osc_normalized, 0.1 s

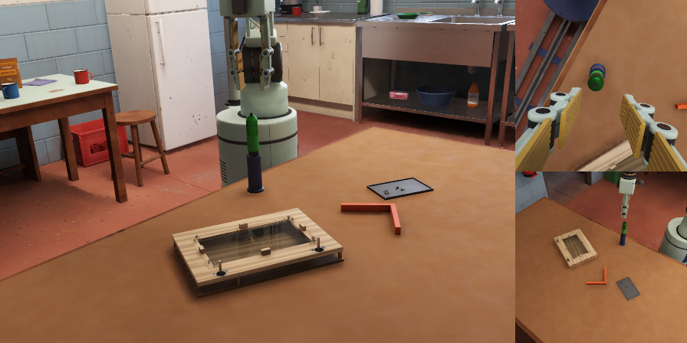R -150 -482 312, 0 0 -100, 78 -63 0, 55. Base. Camera -535 -1809 574, 26 90 -35, 95 -30 -5

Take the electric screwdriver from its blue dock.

[-0.005, 0.025, -0.048, -0.003, -0.007, 0.082, 0.38, 0.000, 0.000, 0.000]
